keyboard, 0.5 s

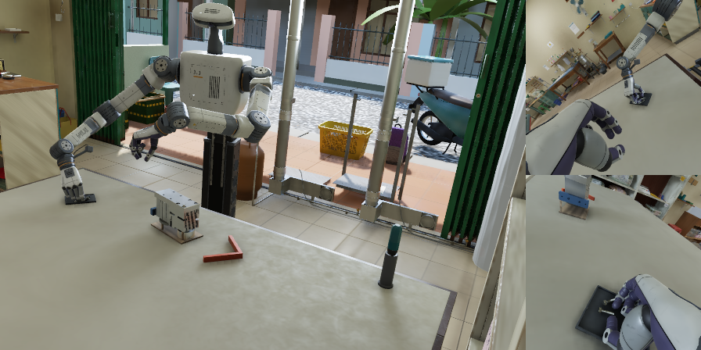R -663 776 1705, 26 96 11, 40 0 -92, 4, tips 17 33 106, 18 61 108, 6 44 74, -10 40 66, -21 39 59. L -385 521 1552, -18 98 5, 95 19 -25, 16, tips 15 -32 124, 24 -62 125, 6 -62 125, -10 -40 66, -21 -39 59. Base. Camera 778, 3 34 94, 100 -9 0

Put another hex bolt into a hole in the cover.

R> f4
